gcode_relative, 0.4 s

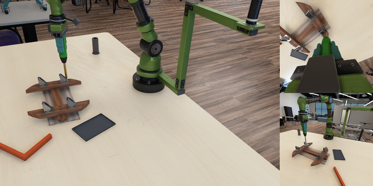R 384 -157 209, 0 1 -100, -50 -87 -1, 33. Camera 602 977 674, -42 -74 -54, -88 47 3

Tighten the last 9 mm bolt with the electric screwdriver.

G91 G1 X0.5 Y0.3 Z-2.9 A0.0 B0.0 C0.0 S0.0
